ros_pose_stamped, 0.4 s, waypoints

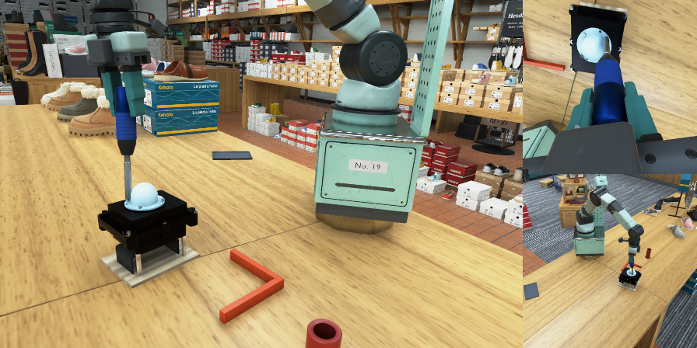R 428 288 284, -9 -2 -100, 97 -24 -8, 34. Camera 81 870 389, 17 -93 -32, -98 -19 4
pose: {position: {x: 0.4281, y: 0.2877, z: 0.2840}, orientation: {x: -0.785, y: -0.617, z: 0.042, w: 0.018}}
gripper: {position: 0.0337}

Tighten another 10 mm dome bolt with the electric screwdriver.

pose: {position: {x: 0.4245, y: 0.3039, z: 0.2863}, orientation: {x: -0.786, y: -0.614, z: 0.065, w: -0.028}}
gripper: {position: 0.0239}
